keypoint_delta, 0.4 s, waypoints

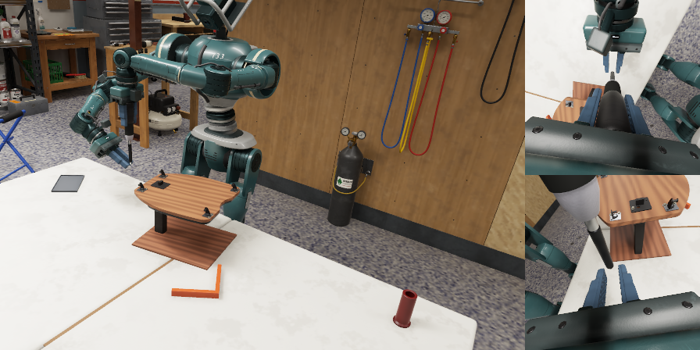R -422 613 1356, 80 57 -20, -24 0 -97, 20. L -409 456 1353, 1 100 0, 41 -1 91, 35. Base. Camera 808, 4 41 91, 100 -10 0

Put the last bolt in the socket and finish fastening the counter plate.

R467455508 L535458464494500488506500514 B500500500
